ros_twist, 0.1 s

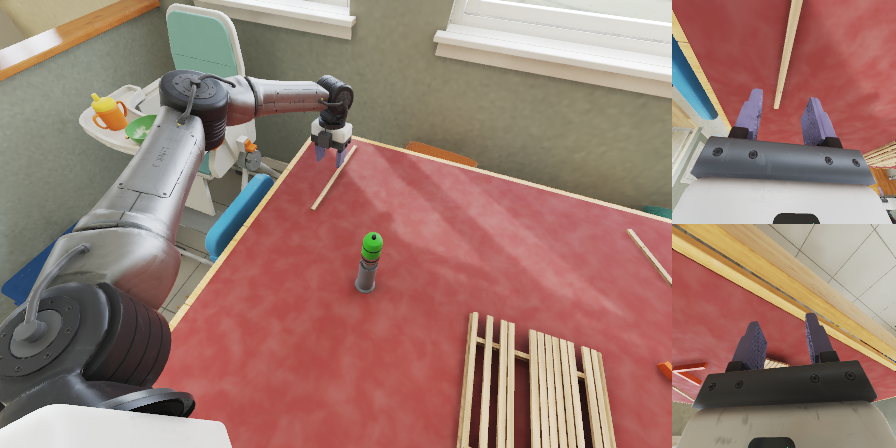R 329 -420 127, 0 0 -100, -98 20 0, 50. L 513 607 104, -11 -8 -99, 54 -84 1, 50. Base. Head 58 54. Camera 198 63 654, 31 50 -81, 85 -52 0

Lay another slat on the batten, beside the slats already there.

right_twist: {linear: {x: 0.000, y: 0.000, z: 0.000}, angular: {x: 0.00, y: 0.00, z: 0.00}}
right_gripper: {position: 0.050}
left_twist: {linear: {x: -0.005, y: 0.012, z: -0.004}, angular: {x: 0.00, y: 0.00, z: 0.00}}
left_gripper: {position: 0.050}
cmd_vel: {linear: {x: 0.000, y: 0.000}, angular: {z: 0.00}}
head: {pan: 0.00, tilt: 0.00}
